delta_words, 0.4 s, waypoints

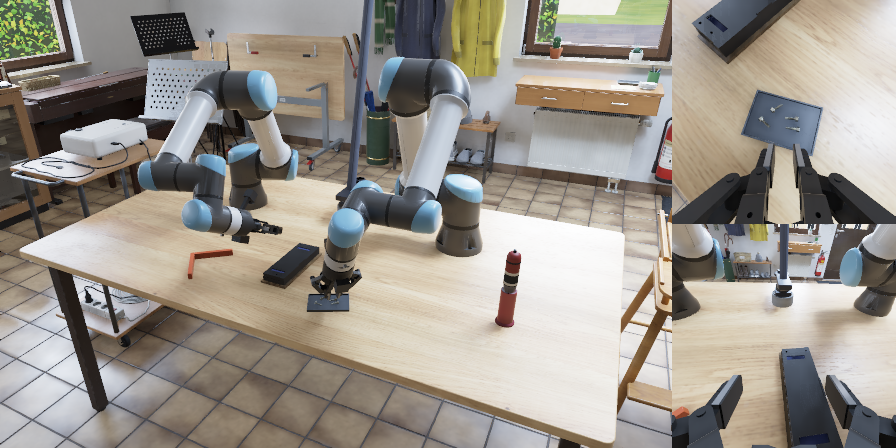R -216 670 1361, 51 48 71, 83 -5 -55, 85. L -22 747 1134, -12 89 44, 97 1 26, 20. Camera 819, -1 44 90, 100 2 0

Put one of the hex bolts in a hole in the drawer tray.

R right 71 down 75 away 26 tipnear 21 ccw 6 tipleft 16 open 1 L right 5 down 11 near 16 tipaway 1 ccw 2
